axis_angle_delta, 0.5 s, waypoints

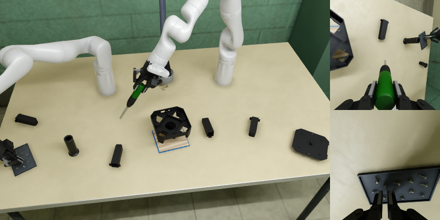R 506 -708 41, -12 34 -93, -94 -34 0, 8. L 357 -144 274, 0 -49 -87, 0 -87 49, 31. Camera 1292 -143 1121, -68 7 -73, 12 99 -1

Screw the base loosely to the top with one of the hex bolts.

right position: 0.1 0.1 -1.1; rotation: -0.15 -0.15 0.98 0.3; gripper: 0.9
left position: 0.0 0.0 0.1; rotation: -1.00 0.04 -0.01 0.2; gripper: 0.0
